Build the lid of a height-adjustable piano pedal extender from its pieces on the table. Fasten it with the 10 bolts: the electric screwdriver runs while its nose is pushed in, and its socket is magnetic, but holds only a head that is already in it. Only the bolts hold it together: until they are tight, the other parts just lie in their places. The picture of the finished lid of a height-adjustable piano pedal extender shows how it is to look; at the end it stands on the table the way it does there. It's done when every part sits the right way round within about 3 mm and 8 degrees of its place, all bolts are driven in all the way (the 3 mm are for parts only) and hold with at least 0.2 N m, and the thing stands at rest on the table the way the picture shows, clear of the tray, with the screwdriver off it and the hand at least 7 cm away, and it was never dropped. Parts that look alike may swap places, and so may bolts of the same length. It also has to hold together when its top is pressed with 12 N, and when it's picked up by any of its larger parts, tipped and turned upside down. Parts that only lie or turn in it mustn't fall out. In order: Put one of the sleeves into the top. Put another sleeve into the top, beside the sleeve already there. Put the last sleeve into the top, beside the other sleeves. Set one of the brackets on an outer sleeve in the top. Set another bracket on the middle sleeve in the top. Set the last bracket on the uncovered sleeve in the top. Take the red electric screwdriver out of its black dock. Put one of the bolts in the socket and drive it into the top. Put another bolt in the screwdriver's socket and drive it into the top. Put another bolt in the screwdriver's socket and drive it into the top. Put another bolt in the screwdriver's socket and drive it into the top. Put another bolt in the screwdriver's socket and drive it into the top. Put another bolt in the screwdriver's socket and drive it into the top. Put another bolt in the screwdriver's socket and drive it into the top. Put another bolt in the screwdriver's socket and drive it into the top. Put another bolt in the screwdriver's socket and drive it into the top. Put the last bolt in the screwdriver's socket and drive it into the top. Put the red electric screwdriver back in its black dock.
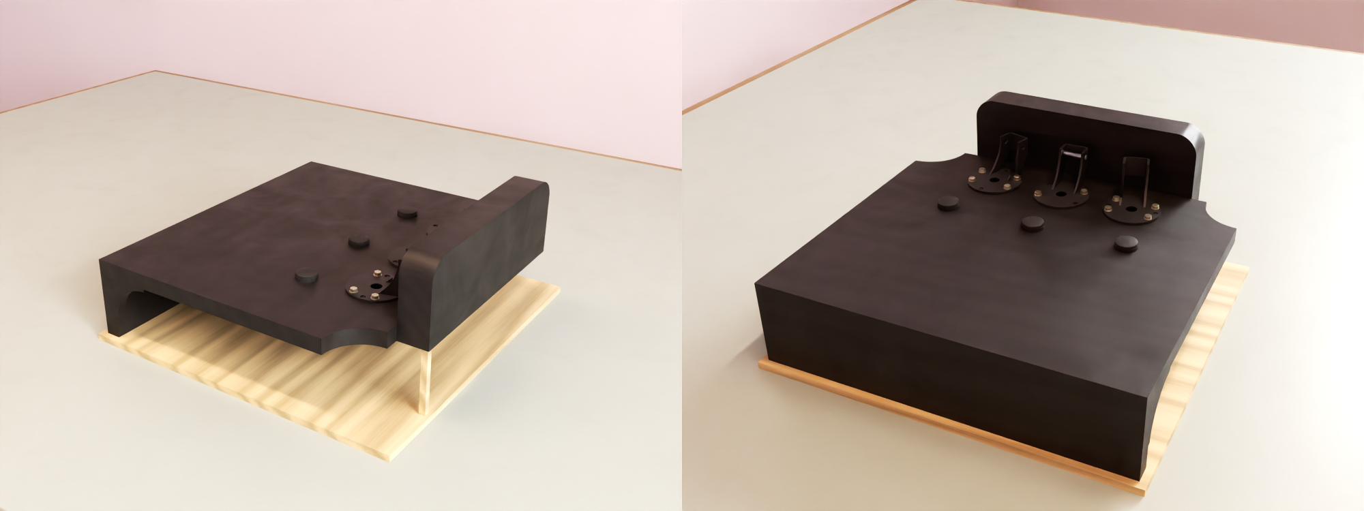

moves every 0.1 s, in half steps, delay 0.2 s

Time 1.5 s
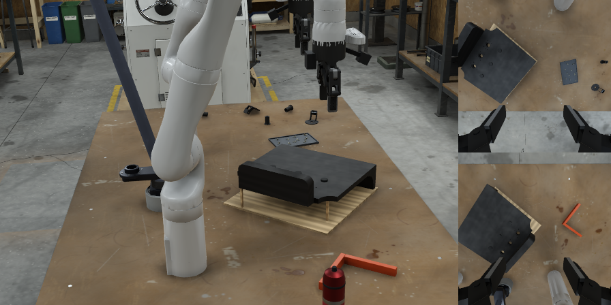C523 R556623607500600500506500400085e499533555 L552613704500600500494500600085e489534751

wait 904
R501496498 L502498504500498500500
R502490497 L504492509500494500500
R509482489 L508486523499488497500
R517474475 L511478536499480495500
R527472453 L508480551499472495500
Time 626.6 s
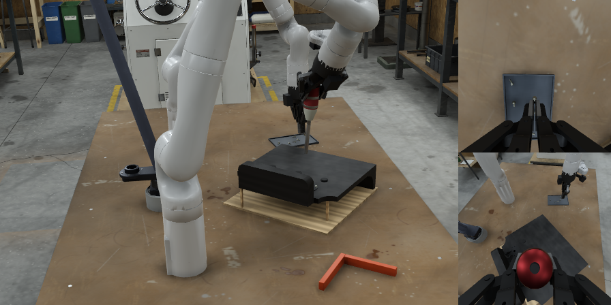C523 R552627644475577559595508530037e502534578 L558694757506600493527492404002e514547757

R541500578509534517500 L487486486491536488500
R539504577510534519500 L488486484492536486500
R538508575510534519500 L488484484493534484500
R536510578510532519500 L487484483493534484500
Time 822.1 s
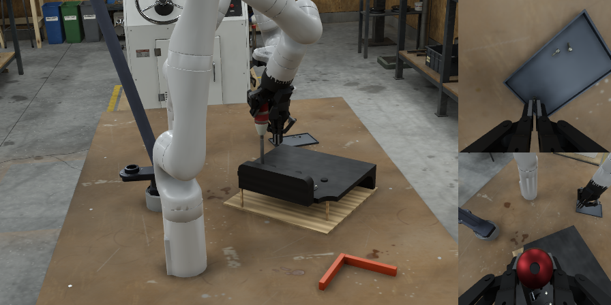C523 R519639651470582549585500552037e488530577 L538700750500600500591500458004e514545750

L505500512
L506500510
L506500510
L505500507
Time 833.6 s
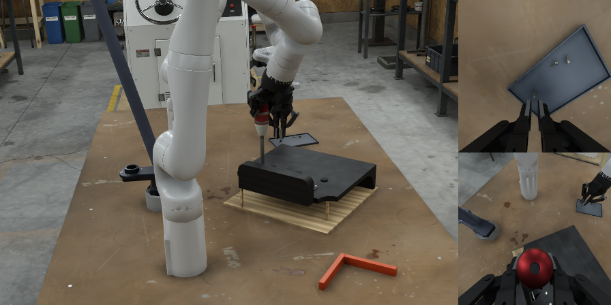C523 R519640651470582549585500552037e488530577 L539697754495599489591500459010e510546763

R500502500
R498502499
R499502497
R501502498
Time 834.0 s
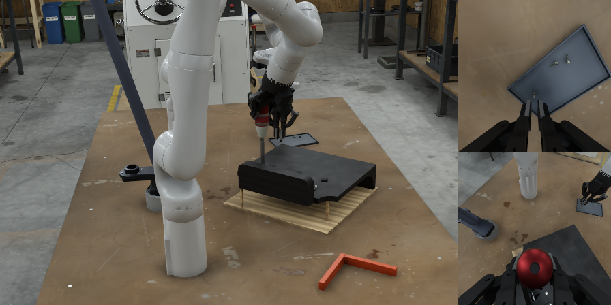C523 R520641651470582549585500552037e489530578 L539697754495599489591500459010e510546763

R502504501
R500504500
R498504499
hold
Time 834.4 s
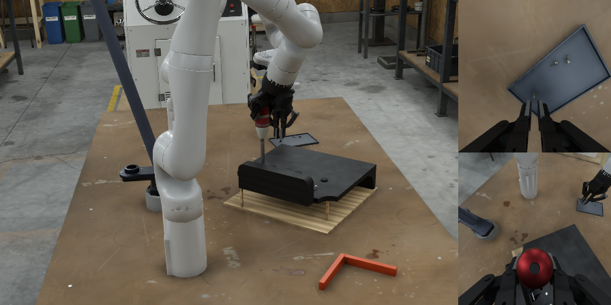C523 R520642651470582549585500552037e489530578 L539697754495599489591500459010e510546763

R498504499
hold
hold
R500504500
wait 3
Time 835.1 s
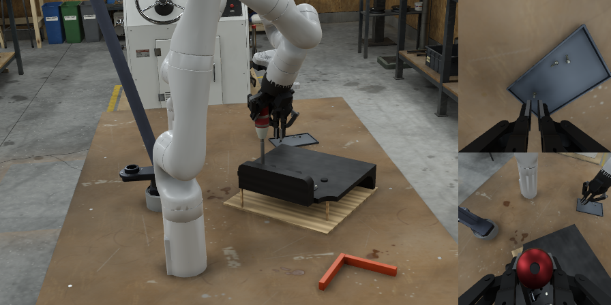C523 R519642651470582550585499552037e489530578 L539697754495599489591500459010e510546763

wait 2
R500500500
R499498502
R499496502
R497494501
R500494500500498500500
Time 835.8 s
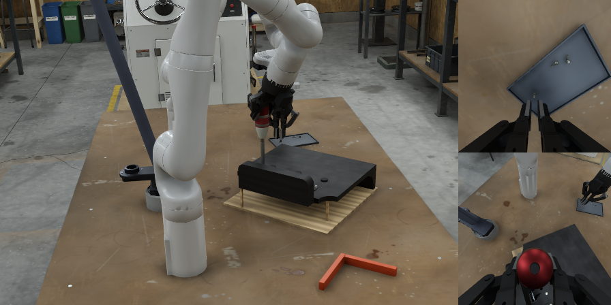C523 R520642651470582549585500552037e489530578 L539697754495599489591500459010e510546763

hold
R500498500
R498502499
R500504500
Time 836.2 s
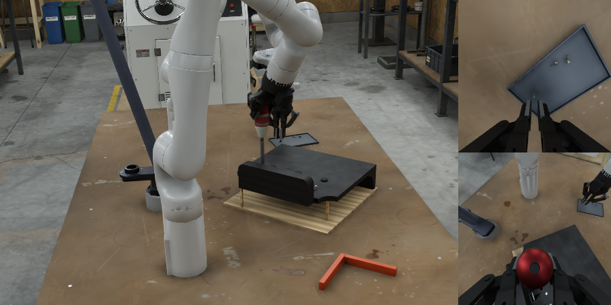C523 R519641651469582549585500553037e489530578 L539697754495599489591500459010e510546763

R500504500
R500502500
R498502499
hold
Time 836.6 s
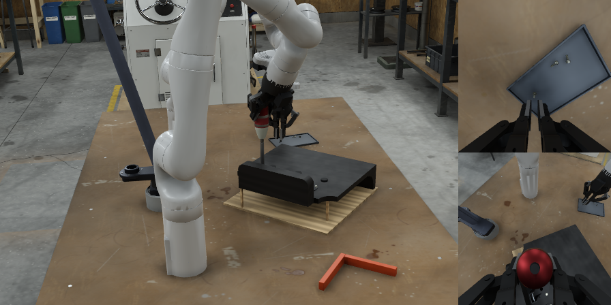C523 R519642651469582549585500553037e490531578 L539697754495599489591500459010e510546763

hold
hold
hold
hold
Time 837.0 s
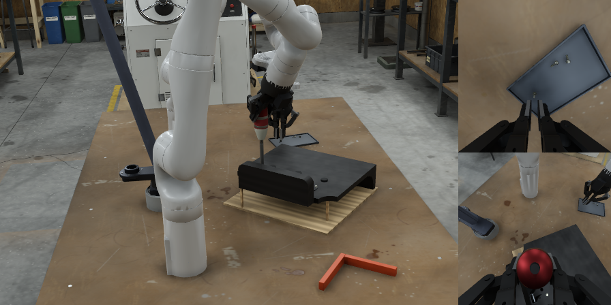C523 R519643651469582549585500553037e490531578 L539697754495599489591500459010e510546763

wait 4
R500500500
R502502501
R500504500
R500504500
R498506499
R498506499
